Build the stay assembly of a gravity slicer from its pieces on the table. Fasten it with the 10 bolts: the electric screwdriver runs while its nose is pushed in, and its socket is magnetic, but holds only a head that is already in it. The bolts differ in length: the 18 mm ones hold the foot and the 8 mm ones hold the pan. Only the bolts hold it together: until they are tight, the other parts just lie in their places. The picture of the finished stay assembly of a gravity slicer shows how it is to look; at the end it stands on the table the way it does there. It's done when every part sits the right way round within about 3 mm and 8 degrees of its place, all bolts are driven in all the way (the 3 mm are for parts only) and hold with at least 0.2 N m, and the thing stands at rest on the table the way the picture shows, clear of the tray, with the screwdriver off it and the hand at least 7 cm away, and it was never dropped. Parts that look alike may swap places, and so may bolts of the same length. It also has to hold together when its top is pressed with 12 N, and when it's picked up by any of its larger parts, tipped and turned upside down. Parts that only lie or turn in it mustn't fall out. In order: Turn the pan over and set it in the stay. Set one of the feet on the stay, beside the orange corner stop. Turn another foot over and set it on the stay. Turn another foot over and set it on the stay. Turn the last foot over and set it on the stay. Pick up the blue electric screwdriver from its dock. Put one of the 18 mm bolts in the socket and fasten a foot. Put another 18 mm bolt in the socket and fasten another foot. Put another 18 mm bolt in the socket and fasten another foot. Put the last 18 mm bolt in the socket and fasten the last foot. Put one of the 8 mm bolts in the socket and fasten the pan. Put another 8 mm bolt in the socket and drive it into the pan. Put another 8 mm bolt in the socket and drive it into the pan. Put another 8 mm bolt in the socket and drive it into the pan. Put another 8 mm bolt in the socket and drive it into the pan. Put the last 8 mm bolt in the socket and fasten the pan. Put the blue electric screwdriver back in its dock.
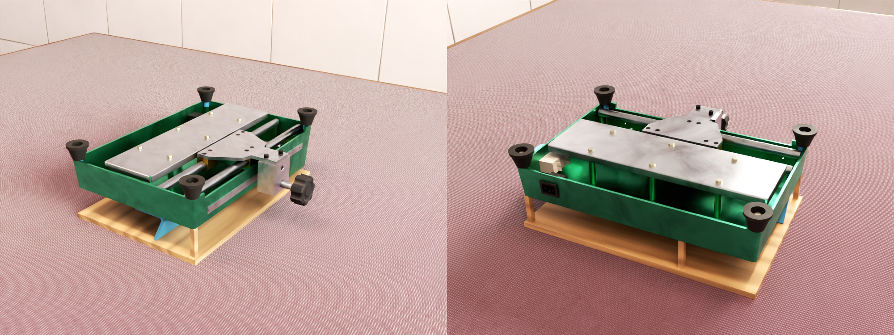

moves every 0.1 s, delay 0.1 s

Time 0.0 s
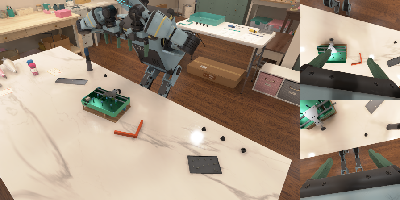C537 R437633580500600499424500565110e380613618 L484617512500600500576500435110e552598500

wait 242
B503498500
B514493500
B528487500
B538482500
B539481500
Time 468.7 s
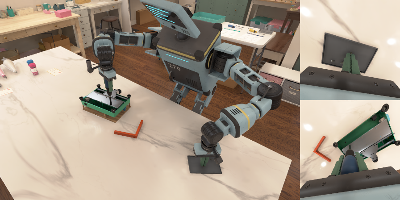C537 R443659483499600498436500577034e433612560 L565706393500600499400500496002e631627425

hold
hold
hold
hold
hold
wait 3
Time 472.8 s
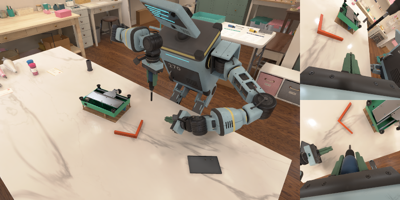C537 R503640468499600498436500577034e458596530 L522681448439540568553457573002e629644426

L476495526495508528500
L475497526495506527500
L475498526496504521500
L477497525498502513500
L482498520499501506500
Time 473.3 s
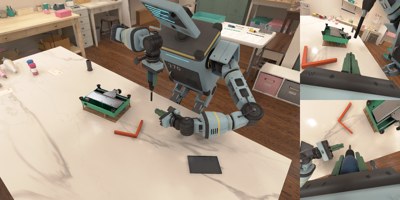C537 R503640468499600499436500577034e458596530 L509679462435516574575495566002e620658428

L488499514
L494500508
hold
hold
hold
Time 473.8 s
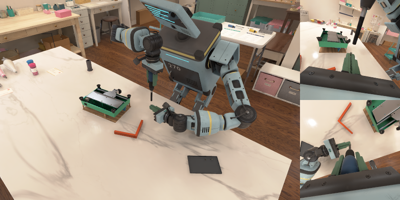C537 R503640468499600498436500577034e458596530 L503678468435513575575499566002e615661429

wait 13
R500500500
R500501500
R500503501
R500505501
R499508500
R499511499
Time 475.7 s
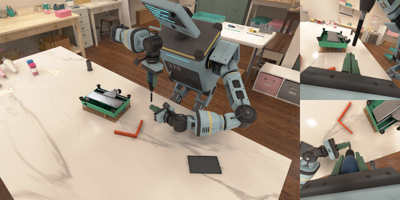C537 R503641468499600498436500577034e458596530 L503678468435513575575499566002e615661429

R500511499
R500506500
R500503501
R500502501
R500503501
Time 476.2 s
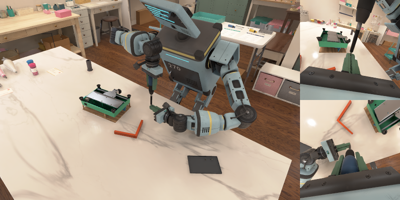C537 R503646468499600498436500577034e457599529 L503678468435513575575499566002e615661429

R500503500
R500502500
R500502500
R500502500
R500502500 L500498500500500501500
R500503500
